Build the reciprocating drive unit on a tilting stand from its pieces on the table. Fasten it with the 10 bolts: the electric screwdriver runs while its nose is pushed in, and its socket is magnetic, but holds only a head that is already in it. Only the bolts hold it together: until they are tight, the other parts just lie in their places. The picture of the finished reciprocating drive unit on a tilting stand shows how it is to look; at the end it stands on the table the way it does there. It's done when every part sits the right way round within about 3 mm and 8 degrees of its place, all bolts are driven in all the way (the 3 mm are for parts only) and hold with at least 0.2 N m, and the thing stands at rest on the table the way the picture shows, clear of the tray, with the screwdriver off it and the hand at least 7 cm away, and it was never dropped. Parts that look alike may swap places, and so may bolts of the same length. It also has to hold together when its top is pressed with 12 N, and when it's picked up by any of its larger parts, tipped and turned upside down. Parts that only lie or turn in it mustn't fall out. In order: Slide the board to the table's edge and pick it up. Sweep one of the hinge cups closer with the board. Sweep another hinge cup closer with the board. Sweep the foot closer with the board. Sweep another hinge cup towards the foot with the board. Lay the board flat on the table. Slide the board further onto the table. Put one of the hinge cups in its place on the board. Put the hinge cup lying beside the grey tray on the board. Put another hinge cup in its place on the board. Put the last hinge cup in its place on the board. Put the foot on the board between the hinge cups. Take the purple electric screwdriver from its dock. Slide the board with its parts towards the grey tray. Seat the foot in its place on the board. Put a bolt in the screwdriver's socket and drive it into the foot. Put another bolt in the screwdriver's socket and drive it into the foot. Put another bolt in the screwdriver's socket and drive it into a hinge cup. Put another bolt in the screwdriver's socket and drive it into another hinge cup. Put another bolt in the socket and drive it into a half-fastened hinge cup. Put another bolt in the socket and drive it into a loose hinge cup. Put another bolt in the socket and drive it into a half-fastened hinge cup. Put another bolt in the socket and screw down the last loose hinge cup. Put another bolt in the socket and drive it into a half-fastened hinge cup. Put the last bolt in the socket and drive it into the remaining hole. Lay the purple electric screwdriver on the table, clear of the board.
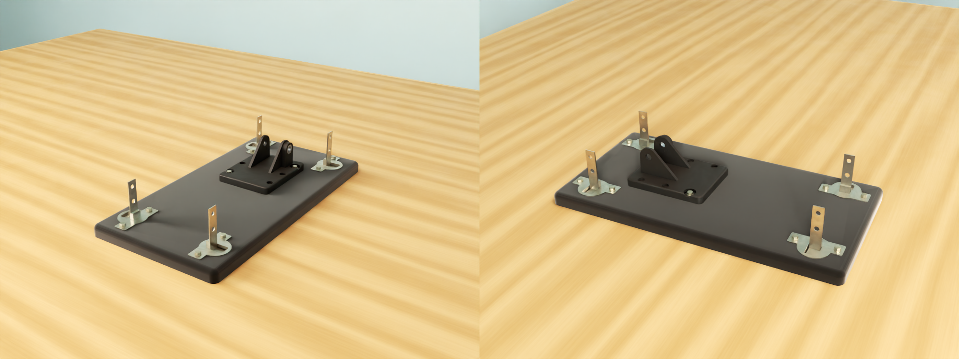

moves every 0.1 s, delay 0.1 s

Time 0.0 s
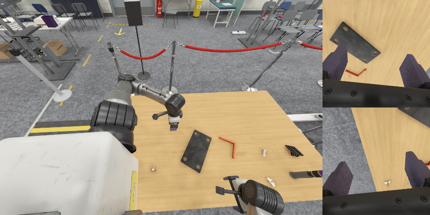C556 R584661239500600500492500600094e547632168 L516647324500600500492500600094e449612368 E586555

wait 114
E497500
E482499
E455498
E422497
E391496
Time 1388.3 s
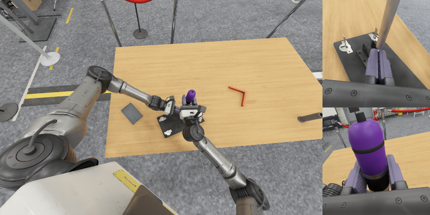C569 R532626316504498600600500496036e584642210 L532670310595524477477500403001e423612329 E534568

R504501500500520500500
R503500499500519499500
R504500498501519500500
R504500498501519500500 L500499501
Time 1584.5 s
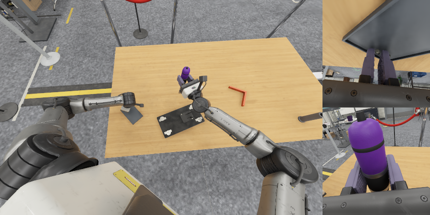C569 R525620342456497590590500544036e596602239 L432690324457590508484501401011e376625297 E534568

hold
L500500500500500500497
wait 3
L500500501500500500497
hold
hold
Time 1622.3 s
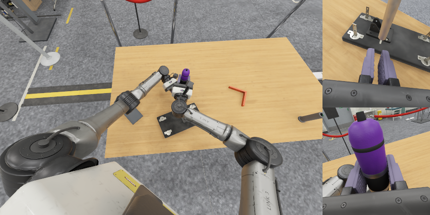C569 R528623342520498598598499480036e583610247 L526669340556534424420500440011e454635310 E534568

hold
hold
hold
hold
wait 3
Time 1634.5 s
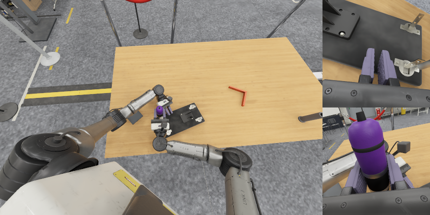C569 R497645304497497600600500503036e576627236 L516681309547546425415500447011e434650290 E534568

hold
R500500500
hold
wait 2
R500500500
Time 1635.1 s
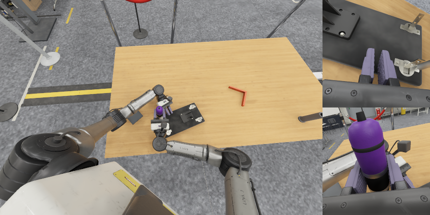C569 R497646304497497600600499503036e576627236 L516681309547546425415500447011e434650290 E534568

R500502500
R500504500
R500504500
R500505500
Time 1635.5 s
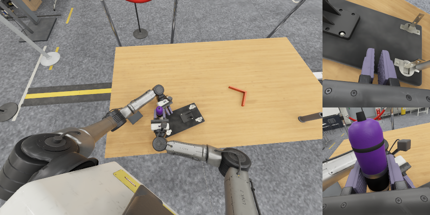C569 R497647304497497600600499503036e575628236 L516681309547546425415500447011e434650290 E534568

hold
hold
R500503500
hold
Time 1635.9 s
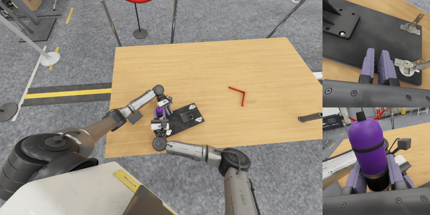C569 R497648304497497600600499503036e575628236 L516681309547546425415500447011e434650290 E534568

hold
R500503499
hold
hold
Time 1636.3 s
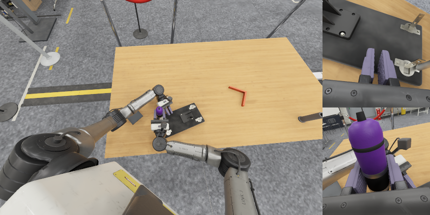C569 R497648304497497600600499503036e575628236 L516681309547546425415500447011e434650290 E534568

R500503500
hold
R500504499
hold
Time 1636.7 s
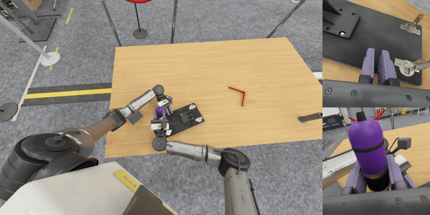C569 R497648304497497600600499503036e575628236 L516681309547546425415500447011e434650290 E534568

hold
hold
hold
hold
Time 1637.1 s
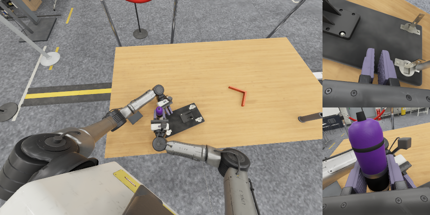C569 R497648304497497600600499503036e575628236 L516681309547546425415500447011e434650290 E534568

R501504499
hold
hold
hold
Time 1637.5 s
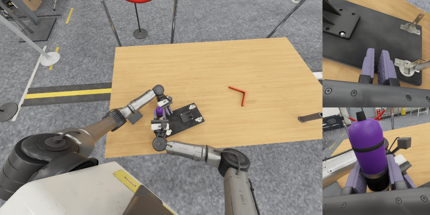C569 R497648304497496600600500503036e575628235 L516681309547546425415500447011e434650290 E534568

R500504500
hold
hold
hold
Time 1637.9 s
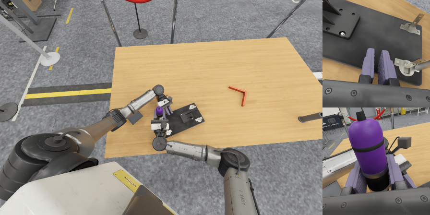C569 R497648304497497600600499503036e575628235 L516681309547546425415500447011e434650290 E534568

R500504499
hold
hold
hold
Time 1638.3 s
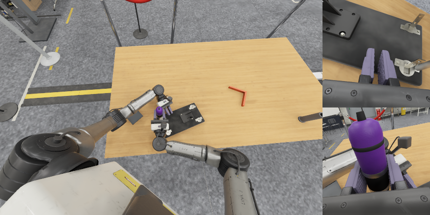C569 R497649304497496600600499503036e575628235 L516681309547546425415500447011e434650290 E534568

hold
R500504499
hold
hold
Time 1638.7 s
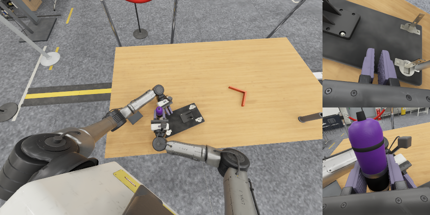C569 R497649304497497600600499503036e575628235 L516681309547546425415500447011e434650290 E534568

hold
R500504499
hold
hold
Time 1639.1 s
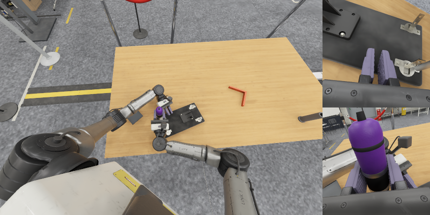C569 R497649304497496600600499503036e575628235 L516681310547546425415500447011e434650290 E534568

hold
hold
hold
hold
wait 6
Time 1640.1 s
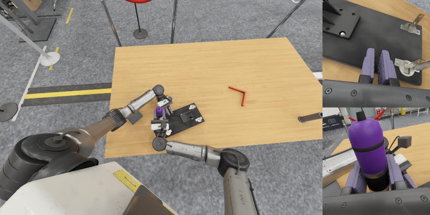C569 R497649304497496600600499503036e575629235 L516681309547546425415500447011e434650290 E534568

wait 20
L499501500
L499502500
L499503500
L499504499
hold
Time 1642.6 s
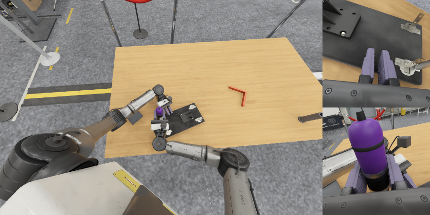C569 R497649304497497600600499503036e575629235 L516681310547545425415500447011e434650290 E534568

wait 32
R500503499
R500501499
R501500498
R501499498
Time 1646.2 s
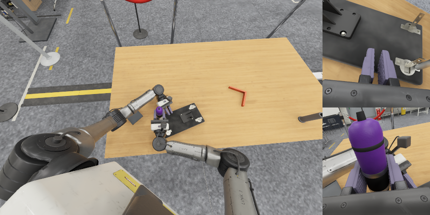C569 R497649304497497600600499503036e575628235 L516681310547545424415500447011e435650290 E534568

R500497499
R500493499
R500486499
R500479499
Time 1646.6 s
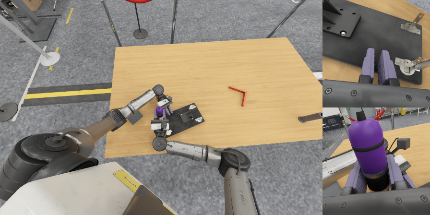C569 R497646304497497600600500503036e576627236 L516681310547545424415500447011e435650290 E534568

R501473500 L500503499
R506469500500499500500e512484506 L500501499
R513468498501498500500 L500497499
R523469497501497500500 L501489499
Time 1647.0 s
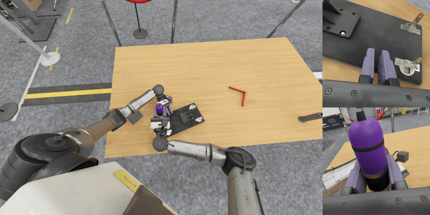C569 R499634304496498600600500504036e581621238 L516681310547545425415500447011e434650290 E534568

R532470498500496500500 L501480499
R539470499500495500500e542466485 L495477500501499503500
R543472499500495500500 L488478501501498508500
R543474503500494500500 L476486502502497515500
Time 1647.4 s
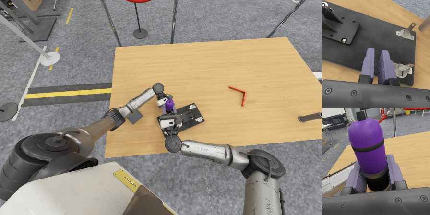C569 R511623303491497600600500509036e593612234 L515674309547547425416499446011e432649291 E534568

R542476506501493500500 L465494502504495521500
R538480515501492500500e529464478 L456500504505493526500
R532484524500491500500 L450503504506491528500e455482514
R522489534500490500500 L448504505508490529500
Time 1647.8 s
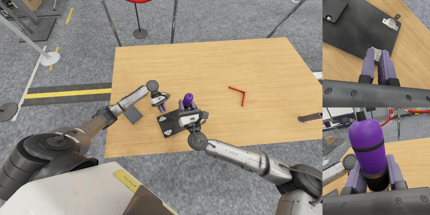C569 R531612307478497598598499522036e611593222 L499671310534566433426475438011e414644295 E534568

R511496541500490500500 L446504506509489529500e456477511
R500503544500491500500 L447503505511487528500e456472512
R490510545500492500500 L447504504512486527500
R484514544499493500500 L446505505513486525500
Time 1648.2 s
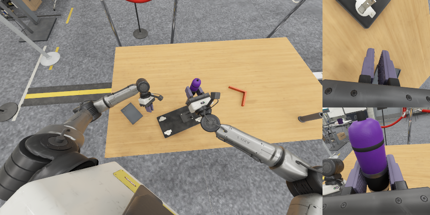C569 R535611322466497594594499534036e609591225 L479672312515583447450460423011e400636299 E534568

R483513538500495500500 L447504505514485524500
R486510529500497500500 L448504506516484523500
R490508518500498500500 L448503506518484522500
R494504509 L450503505518484520500
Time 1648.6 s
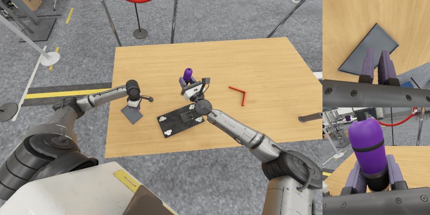C569 R529616338458498591591500542036e600598235 L457674314492594468484467407011e384626298 E534568

R498502503 L452503505518484518500
L459506505516487514500
L469510505513491511500e487495488
R500499501500499500500 L481514503508494507500e495507485
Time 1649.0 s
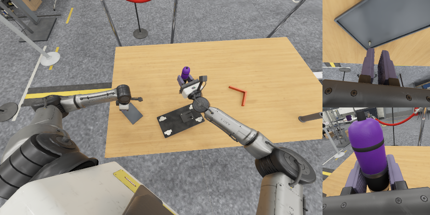C569 R528617341457498590590500543036e598600237 L434676317471595491513495401011e371617294 E534568

L492517500e501514485
R500500500 L498515500501499501500
L500510500
L500505501
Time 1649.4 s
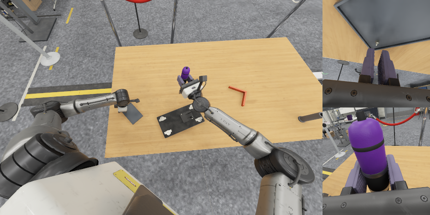C569 R527617341457498590590500543036e597601236 L431683318466594494518501402011e372621290 E534568

hold
hold
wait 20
L500502500
L499504501
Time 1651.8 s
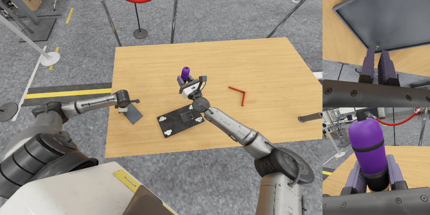C569 R527618341457498590590500543036e597601236 L431684318466594495518501402011e372621289 E534568

L499506501
L500505501
L500504500
L500504500
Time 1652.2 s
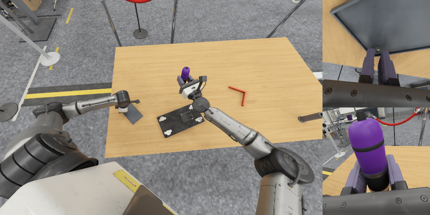C569 R527618341457498590590500543036e597601236 L430686318466594494518500402011e373622289 E534568

hold
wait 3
L500500501500500500497
hold
hold
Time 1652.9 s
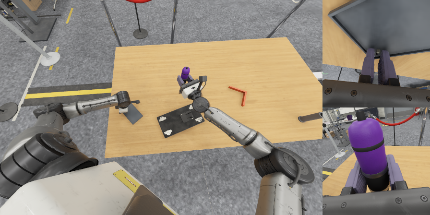C569 R527618341457498590590500543036e597601236 L430687318466594495518501402011e373623289 E534568

hold
hold
L500500500500500500497
hold
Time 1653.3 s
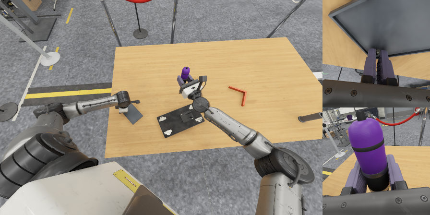C569 R527618341457498590590500543036e597601236 L430687318466594495518501402006e373623289 E534568

hold
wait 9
L501498500
L501496500
L503495501
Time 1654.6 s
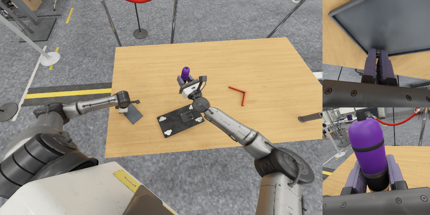C569 R527618341457498590590500543036e597601236 L431686318466594494518501402006e373622289 E534568

L506495501
L510497501
L512499501
L512500501
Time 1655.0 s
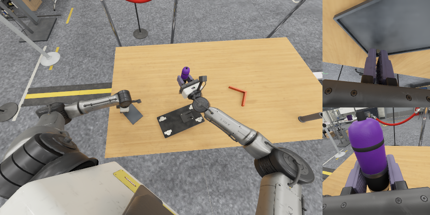C569 R527618341457498590590500543036e597601236 L434685318467594495518501402006e375625290 E534568

L509501501
L505503501
L502504501
L501504501
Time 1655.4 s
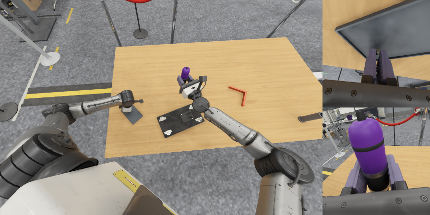C569 R527618341457498590590500543036e597601236 L437685318466594494518500402006e377627290 E534568

L500503500
L500502500
hold
hold
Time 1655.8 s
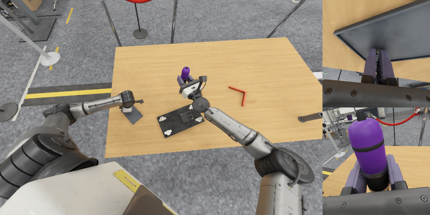C569 R527618341457498590590500543036e597601236 L437687318466594495518501402006e378627290 E534568

L500500500
hold
L500500500500500500506
hold
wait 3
